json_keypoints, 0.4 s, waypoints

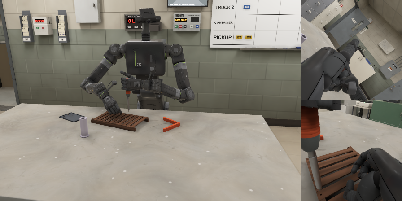R 494 -76 51, -4 58 -82, 91 37 21, 7, tips 17 31 106, 18 63 108, 7 44 74, -10 40 66, -22 40 59. L 407 -96 249, -42 -90 9, -90 41 -10, 0, tips 68 -94 80, 22 -40 71, 5 -33 63, -11 -32 61, -28 -42 72. Base. Camera 1930 341 618, -94 -15 -31, -16 99 -1
{"right": {"points": [499.0, -145.1, 148.6, 481.4, -80.8, 47.9, 506.1, -70.8, 53.6], "thumb": [17.4, 31.1, 106.2], "index": [18.1, 62.7, 108.1], "middle": [6.6, 43.9, 73.9], "ring": [-10.0, 40.4, 65.7], "little": [-21.6, 39.6, 59.1]}, "left": {"points": [457.7, 12.5, 237.5, 397.9, -91.5, 247.6, 416.0, -99.8, 249.7], "thumb": [67.7, -94.1, 79.7], "index": [21.7, -39.6, 71.2], "middle": [5.0, -33.4, 62.6], "ring": [-11.4, -31.7, 61.1], "little": [-28.2, -41.8, 71.7]}, "base": [0.0, 0.0, 0.000]}

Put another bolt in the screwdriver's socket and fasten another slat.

{"right": {"thumb": [17.4, 30.9, 106.2], "index": [17.4, 61.1, 108.0], "middle": [6.5, 43.7, 74.4], "ring": [-10.0, 40.4, 65.9], "little": [-21.3, 39.6, 58.6]}, "left": {"points": [456.5, 11.8, 226.9, 397.3, -92.5, 236.5, 415.4, -100.8, 238.4], "thumb": [64.8, -95.3, 80.1], "index": [22.2, -41.4, 66.1], "middle": [5.2, -37.3, 58.5], "ring": [-11.1, -34.5, 57.8], "little": [-28.5, -42.5, 70.7]}, "base": [0.0, 0.3, 0.000]}
